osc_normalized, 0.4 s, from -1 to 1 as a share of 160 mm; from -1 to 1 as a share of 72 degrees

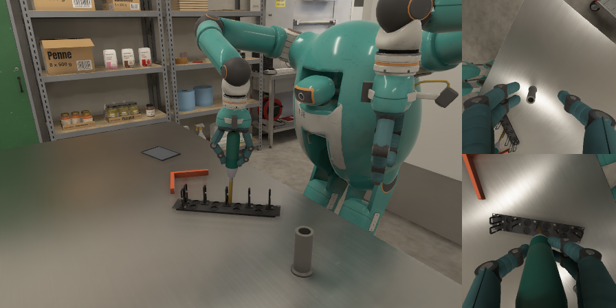R 448 5 917, 5 -6 -100, -86 50 -7, 26, tips 0 -22 145, 12 21 146, -12 22 146. L 422 430 1042, -1 0 -100, 87 50 -1, 60, tips 0 39 146, 12 -38 147, -12 -37 147. Base. Camera 889 732 1259, -48 -80 -36, -85 52 -2

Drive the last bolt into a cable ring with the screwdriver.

[0.003, 0.001, -0.026, 0.000, 0.000, 0.000, 0.81, 0.000, 0.000, 0.000, 0.000, 0.000, 0.000, 0.000, 0.000, 0.000, 0.000, 0.000, 0.000, 0.000, 0.000, 0.000, 0.05, 0.000, 0.000, 0.000, 0.000, 0.000, 0.000, 0.000, 0.000, 0.000, 0.000, 0.000, 0.000]
